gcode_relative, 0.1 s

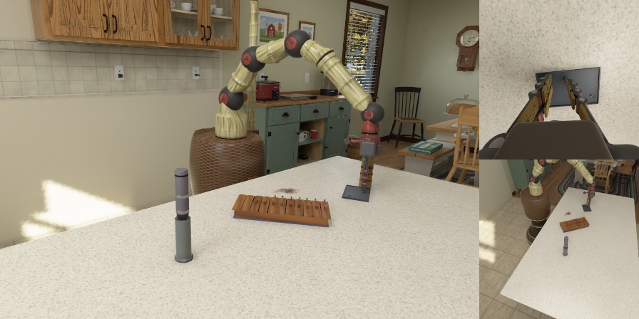R 702 130 38, 0 2 -100, 37 -93 -2, 31. Base. Camera 1307 -1064 474, -72 64 -27, 66 75 2

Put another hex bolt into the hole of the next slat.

G91 G1 X0.2 Y-1.4 Z-0.8 A-0.5 B-0.2 C1.1 S13.4
